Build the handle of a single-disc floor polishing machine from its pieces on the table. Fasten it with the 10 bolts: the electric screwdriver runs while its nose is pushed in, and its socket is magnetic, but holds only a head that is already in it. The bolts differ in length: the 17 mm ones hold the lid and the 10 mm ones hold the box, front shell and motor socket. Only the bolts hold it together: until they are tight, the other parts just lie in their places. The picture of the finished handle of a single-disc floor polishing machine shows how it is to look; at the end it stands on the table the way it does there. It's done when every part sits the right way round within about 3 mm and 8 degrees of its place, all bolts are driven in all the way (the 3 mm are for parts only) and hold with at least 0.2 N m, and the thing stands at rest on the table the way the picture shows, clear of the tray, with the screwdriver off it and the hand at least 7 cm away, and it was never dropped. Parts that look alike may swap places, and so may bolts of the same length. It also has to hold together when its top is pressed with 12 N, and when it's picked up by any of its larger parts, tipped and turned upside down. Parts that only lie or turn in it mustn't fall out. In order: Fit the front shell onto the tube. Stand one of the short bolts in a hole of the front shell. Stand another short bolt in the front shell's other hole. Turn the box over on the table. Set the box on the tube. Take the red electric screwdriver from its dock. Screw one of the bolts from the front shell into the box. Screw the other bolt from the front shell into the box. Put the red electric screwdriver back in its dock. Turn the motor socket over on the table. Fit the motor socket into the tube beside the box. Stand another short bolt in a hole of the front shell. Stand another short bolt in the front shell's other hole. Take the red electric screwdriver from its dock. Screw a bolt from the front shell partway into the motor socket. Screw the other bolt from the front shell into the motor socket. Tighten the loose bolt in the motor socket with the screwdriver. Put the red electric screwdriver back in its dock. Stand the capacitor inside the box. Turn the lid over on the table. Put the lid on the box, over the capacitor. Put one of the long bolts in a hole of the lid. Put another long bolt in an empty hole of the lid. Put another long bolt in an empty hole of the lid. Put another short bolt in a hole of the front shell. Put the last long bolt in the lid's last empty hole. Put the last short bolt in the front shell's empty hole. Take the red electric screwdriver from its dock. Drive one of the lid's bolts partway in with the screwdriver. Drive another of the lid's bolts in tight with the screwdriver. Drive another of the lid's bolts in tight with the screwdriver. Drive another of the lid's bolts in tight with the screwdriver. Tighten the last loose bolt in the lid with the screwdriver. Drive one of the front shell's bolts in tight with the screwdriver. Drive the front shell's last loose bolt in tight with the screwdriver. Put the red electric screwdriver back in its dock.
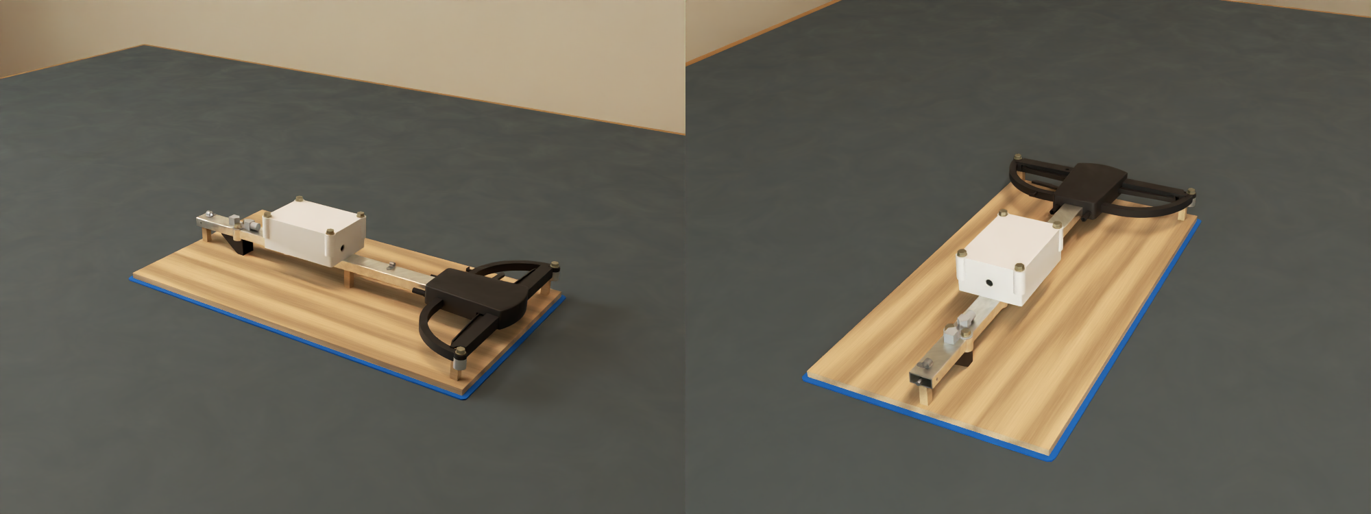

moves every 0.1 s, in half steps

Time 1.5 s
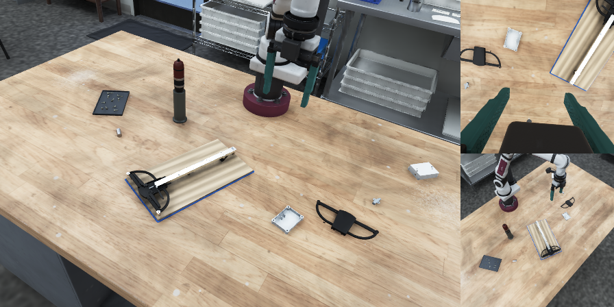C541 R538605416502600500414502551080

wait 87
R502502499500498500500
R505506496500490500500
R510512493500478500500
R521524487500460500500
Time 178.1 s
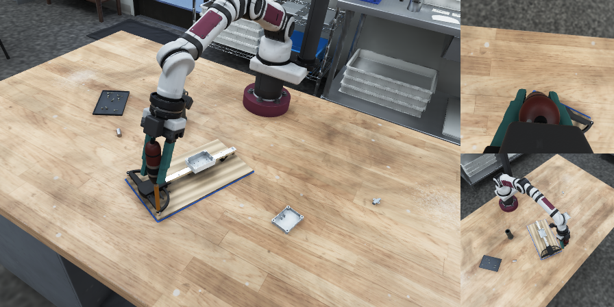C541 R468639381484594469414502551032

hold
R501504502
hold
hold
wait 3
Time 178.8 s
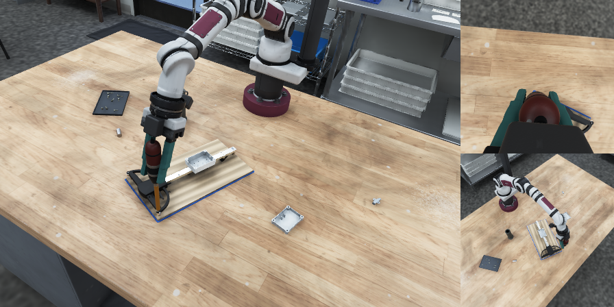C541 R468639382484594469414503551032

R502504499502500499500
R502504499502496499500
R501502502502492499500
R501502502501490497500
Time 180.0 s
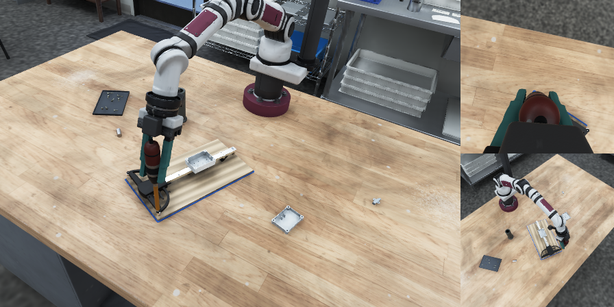C541 R468639381489594467408503540032

R501502497
R503502497
R504502499500502500500
R504502501499506498500
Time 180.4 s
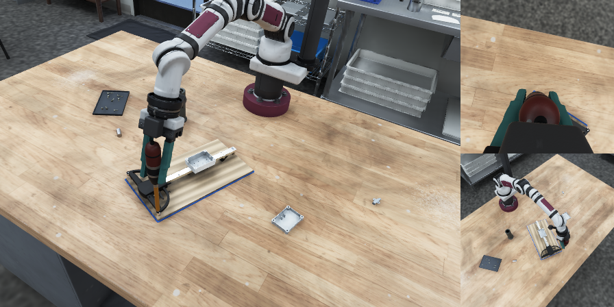C541 R469639381487594468409502541032

R503500503499506498500
R501498502499506498500
R501500502499508498500
R499500503500510500500
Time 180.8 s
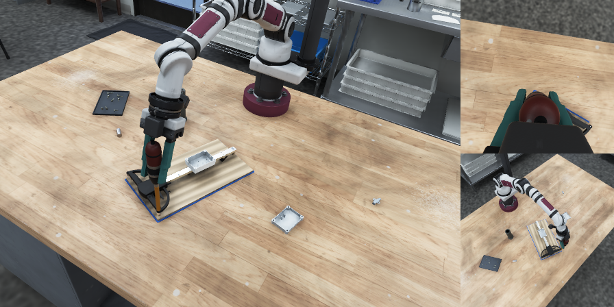C541 R469639381486594468411502546032

R499500503500510500500
R496500501501510497500
R497500499501510497500
R500500500500506500500
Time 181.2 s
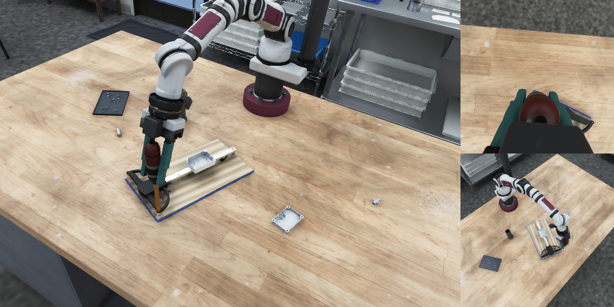C541 R468639381485594470415503552032

hold
hold
R500500500
hold
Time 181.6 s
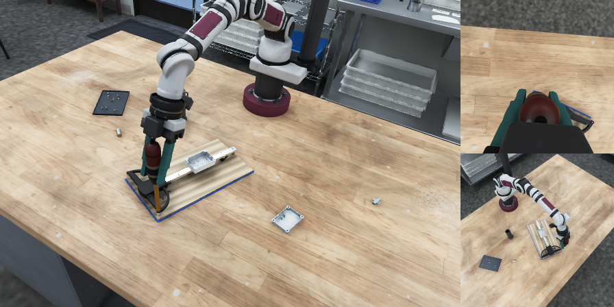C541 R468639381484594469415502552032

hold
hold
R500496500
R500494500
R500492500
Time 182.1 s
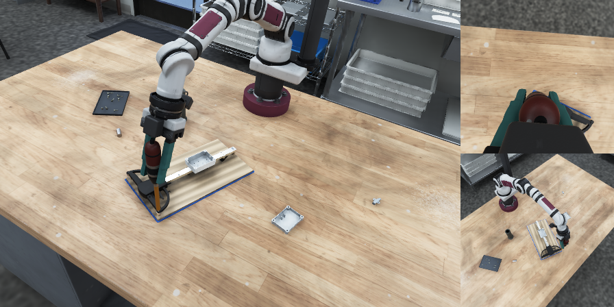C541 R468639382484594470415503552032

R500488500
R500486500
R500484500
R499484498
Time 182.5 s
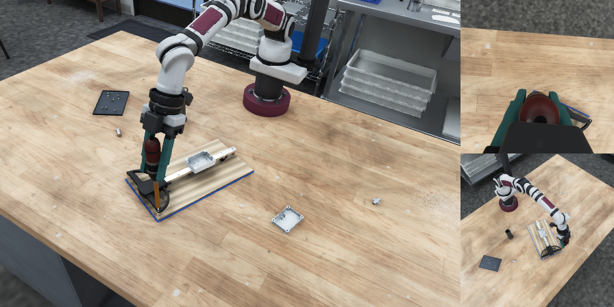C541 R468636381484594469415503552032

R499484498
R497486497
R497488497
hold
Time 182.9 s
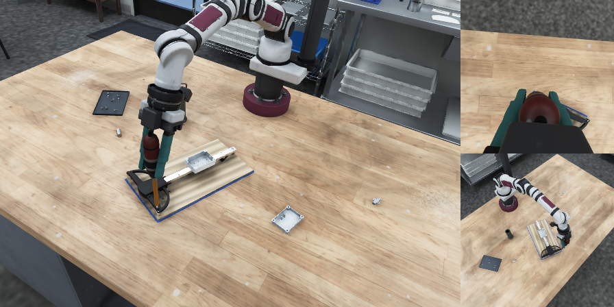C541 R468634381484594469415503552032

hold
hold
hold
hold
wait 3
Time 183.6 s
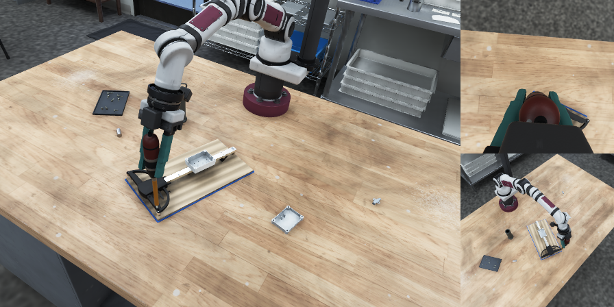C541 R468634381484594469415503552032

hold
hold
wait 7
R500496500
R501486502
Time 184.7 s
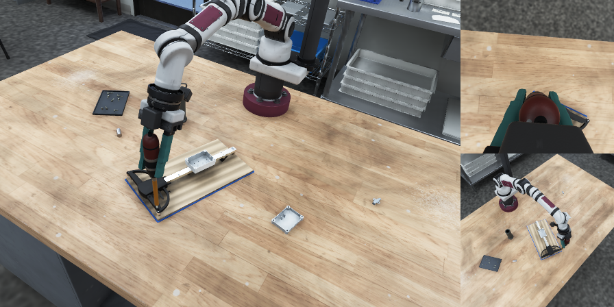C541 R468634381484594469415503552032

R504476505
R509472516
R516474531
R525472546
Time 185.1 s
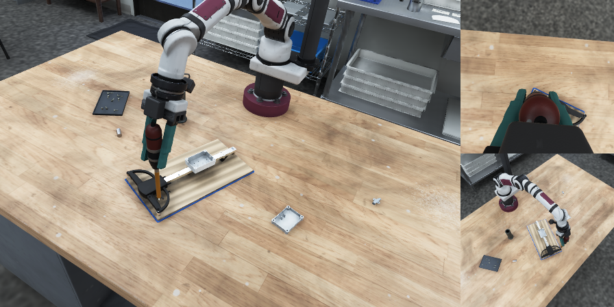C541 R470629384484594469415503552032

R533472559
R542476571
R547482582
R551490589
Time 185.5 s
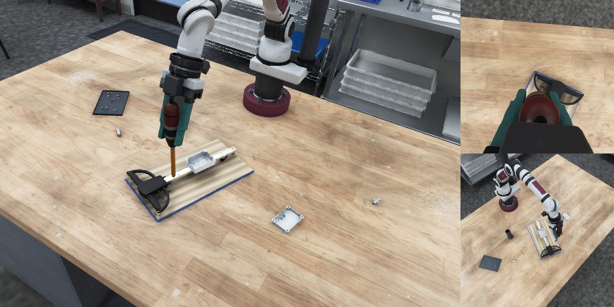C541 R478624398483593468415503552032

R555498594
R555510594
R552518590
R547524582
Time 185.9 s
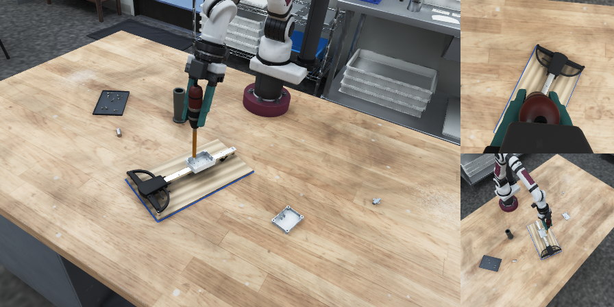C541 R489625417483593468415503552032

R539528569
R529532552
R517532534
R507526517
